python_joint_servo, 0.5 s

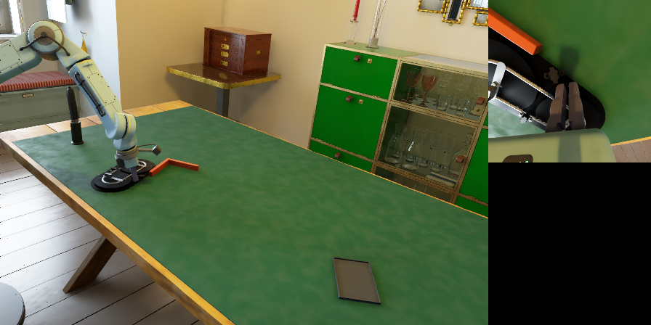R joints 15 56 -32 97 53 42 103, 542 -324 23, 22 -2 -98, -34 -94 -6, 5. Torso joints 492. Base. Camera -98 -1344 640, 69 59 -42, 67 -73 8
arm.servo_j([0.260, 0.986, -0.566, 1.693, 0.919, 0.731, 1.806])
arm.gripper.move(0.005)
torso.move(0.492)
base.move(0.000, 0.000, 0.000)

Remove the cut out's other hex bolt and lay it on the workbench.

arm.servo_j([0.253, 0.970, -0.576, 1.699, 0.903, 0.743, 1.814])
arm.gripper.move(0.000)
